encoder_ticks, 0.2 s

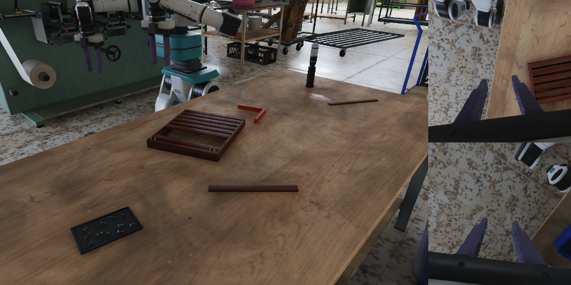R joints 87 32 -89 99 -92 91 -139, 451 -128 128, -3 -2 -100, -43 90 -1, 52. L joints 77 65 -58 126 -83 109 -100, 348 280 219, 0 0 -100, -34 94 0, 51. Torso joints 337. Base. Camera 1153 1389 559, -63 -62 -47, -70 71 0
3037,2417,1037,3176,1006,3088,469,52,2919,2793,1384,3484,1105,3287,916,51,337,0,0,2048

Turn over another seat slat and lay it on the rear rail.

3037,2414,1037,3171,1007,3088,467,52,2918,2792,1383,3481,1105,3287,913,51,337,-6,0,2049
